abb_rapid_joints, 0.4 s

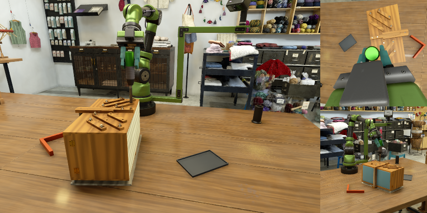R joints 35 -21 36 115 8 56 -34, 370 80 318, 56 12 -82, 20 -98 0, 35. Camera 1021 324 400, -93 -19 -33, -21 98 1
MoveAbsJ [35.0,-20.5,35.9,115.4,8.0,56.2,-34.3], vmax, fine, tool0;
g_MoveTo 35.5;

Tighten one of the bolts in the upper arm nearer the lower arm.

MoveAbsJ [35.1,-20.3,36.1,115.9,8.2,55.6,-34.1], vmax, fine, tool0;
g_MoveTo 25.5;
